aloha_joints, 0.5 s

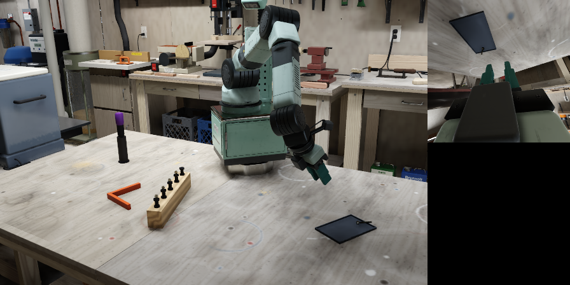R joints -8 54 -16 89 51 64 36, 508 66 153, -16 53 -83, -96 -28 0, 27. Camera 1541 -449 627, -93 19 -31, 21 98 -3
[-0.140, 0.944, -0.274, 1.553, 0.895, 1.115, 0.634, 0.28]

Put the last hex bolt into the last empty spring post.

[-0.155, 0.992, -0.173, 1.632, 1.236, 0.906, 0.700, 0.28]
